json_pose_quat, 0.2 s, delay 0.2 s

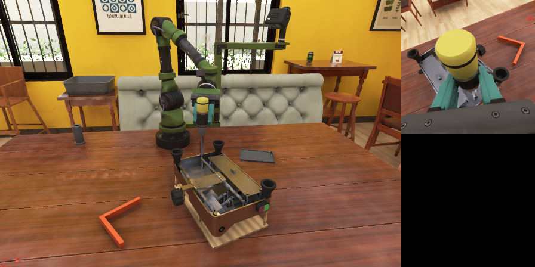R 351 96 246, 79 -22 -57, -26 -96 0, 37. Camera 1075 -6 535, -90 12 -42, 13 99 1
{"arm": {"position": [0.351, 0.096, 0.246], "rotation": [0.062, 0.880, -0.117, 0.457], "gripper": 0.037}}

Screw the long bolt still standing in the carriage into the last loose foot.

{"arm": {"position": [0.351, 0.096, 0.252], "rotation": [0.063, 0.879, -0.117, 0.458], "gripper": 0.028}}
